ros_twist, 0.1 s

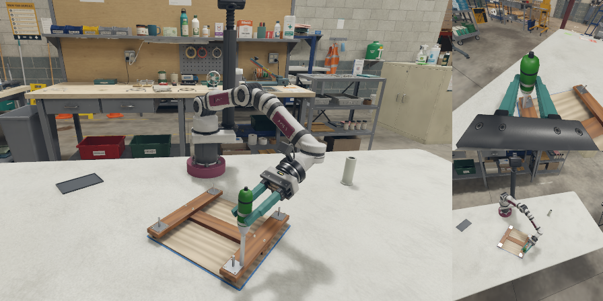R 607 43 936, 45 -80 -40, -87 -50 0, 31. Camera 1093 -66 1278, -92 13 -36, 13 99 2

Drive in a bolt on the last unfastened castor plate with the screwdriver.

twist: {linear: {x: 0.000, y: 0.000, z: 0.000}, angular: {x: 0.00, y: 0.00, z: 0.00}}
gripper: {position: 0.000}
